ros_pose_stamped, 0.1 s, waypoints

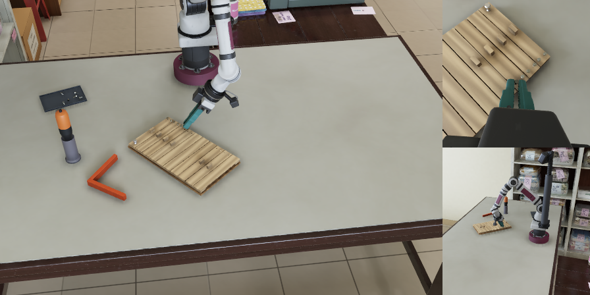R 346 -59 44, -8 -55 -83, -99 14 0, 6. Camera 1654 -99 1130, -73 8 -67, 12 99 -1
pose: {position: {x: 0.3458, y: -0.0587, z: 0.0440}, orientation: {x: 0.627, y: -0.723, z: 0.189, w: 0.221}}
gripper: {position: 0.0059}

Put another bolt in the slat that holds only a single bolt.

pose: {position: {x: 0.3460, y: -0.0580, z: 0.0399}, orientation: {x: 0.627, y: -0.723, z: 0.189, w: 0.221}}
gripper: {position: 0.0000}
